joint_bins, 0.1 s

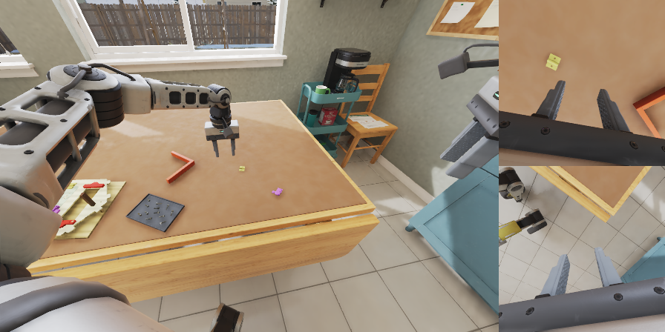R joints 113 49 -93 97 -73 102 -27, 439 -231 282, 0 0 -100, 98 -22 0, 39. L joints 97 36 -116 63 -75 74 -128, 564 284 81, 0 0 -100, -46 89 0, 50. Torso joints 347. Base. Head 20 42. Camera 119 28 467, 70 25 -67, 34 -94 0

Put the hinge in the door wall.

128 128 128 128 128 128 128 91 124 119 131 121 128 128 116 101 128 128 128 128 128 128
